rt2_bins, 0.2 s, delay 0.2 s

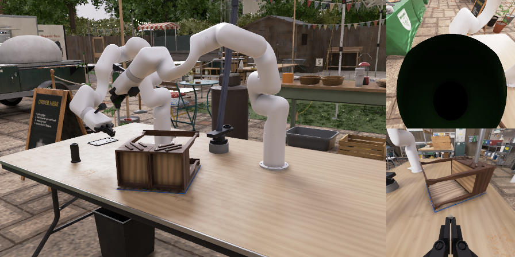R 417 -333 150, -1 92 -40, 100 0 -2, 2. L 480 -186 334, -6 -77 -63, -100 9 0, 29. Camera 1466 958 544, -77 -59 -23, -60 80 -3

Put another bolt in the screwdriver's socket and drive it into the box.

0 144 154 135 148 128 128 254 128 128 128 128 128 128 255
